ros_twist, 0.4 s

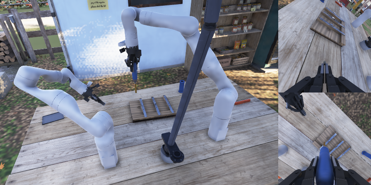R 419 88 1127, 0 -1 -100, 65 -76 1, 32. L 472 330 863, -25 -67 -70, -87 -15 47, 2. Camera -545 268 1596, 81 -17 -56, -24 -97 -5

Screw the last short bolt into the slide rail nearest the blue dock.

right_twist: {linear: {x: 0.000, y: 0.000, z: 0.000}, angular: {x: 0.00, y: 0.00, z: 0.00}}
right_gripper: {position: 0.022}
left_twist: {linear: {x: -0.054, y: -0.219, z: -0.014}, angular: {x: -0.74, y: -0.53, z: -0.51}}
left_gripper: {position: 0.001}
